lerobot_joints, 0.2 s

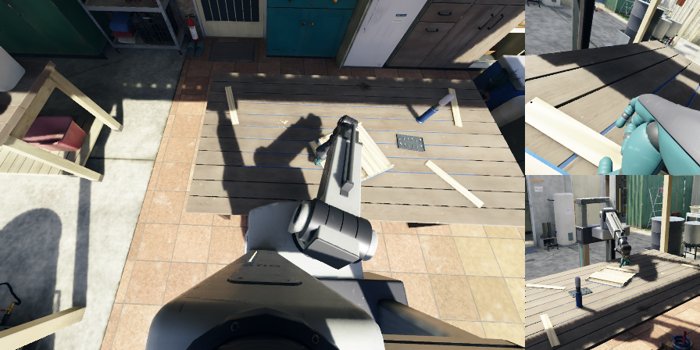R joints 22 68 73 9 -100 -132, 422 -152 25, -21 -25 -95, -42 89 -14, 25, tips 16 17 107, 16 79 105, 6 36 87, -9 32 78, -18 33 70. Torso joints 690. Base. Camera 9 172 884, 36 1 -93, 3 -100 0
{"j1.pos": 22.5, "j2.pos": 68.3, "j3.pos": 73.3, "j4.pos": 8.9, "j5.pos": -100.3, "j6.pos": -131.9, "grip.pos": 27, "thumb_x.pos": 16.2, "thumb_y.pos": 17.4, "thumb_z.pos": 106.8, "index_x.pos": 16.4, "index_y.pos": 78.5, "index_z.pos": 104.9, "middle_x.pos": 5.8, "middle_y.pos": 35.8, "middle_z.pos": 86.5, "ring_x.pos": -9.1, "ring_y.pos": 31.7, "ring_z.pos": 78.2, "little_x.pos": -18.4, "little_y.pos": 32.5, "little_z.pos": 70.1, "t1.pos": 690.2, "forward.pos": 0.0, "left.pos": 0.0, "turn_left.pos": 0.0}

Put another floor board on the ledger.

{"j1.pos": 22.9, "j2.pos": 68.4, "j3.pos": 98.0, "j4.pos": 8.6, "j5.pos": -105.8, "j6.pos": -130.3, "grip.pos": 27, "thumb_x.pos": 16.1, "thumb_y.pos": 17.5, "thumb_z.pos": 106.7, "index_x.pos": 16.4, "index_y.pos": 78.6, "index_z.pos": 105.0, "middle_x.pos": 5.8, "middle_y.pos": 36.1, "middle_z.pos": 86.1, "ring_x.pos": -8.7, "ring_y.pos": 31.5, "ring_z.pos": 77.4, "little_x.pos": -18.0, "little_y.pos": 32.8, "little_z.pos": 70.7, "t1.pos": 690.2, "forward.pos": 0.1, "left.pos": 0.2, "turn_left.pos": 0.0}
